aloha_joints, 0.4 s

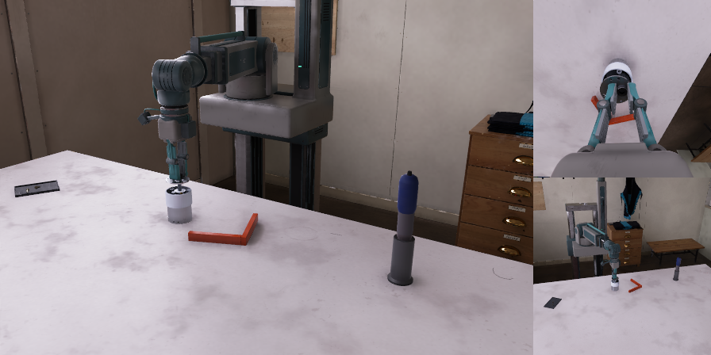R joints -17 91 35 34 -1 -91 100, 553 155 119, 0 -1 -100, -99 -13 0, 17. Torso joints 605. Base. Camera 1387 972 515, -78 -53 -34, -56 83 0
[-0.305, 1.591, 0.035, 0.034, -0.011, -1.593, 1.748, 0.18, 0.605, 0.000, 0.000, 0.000]

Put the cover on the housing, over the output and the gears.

[-0.305, 1.578, 0.035, 0.034, -0.011, -1.579, 1.748, 0.00, 0.605, 0.000, 0.000, 0.000]
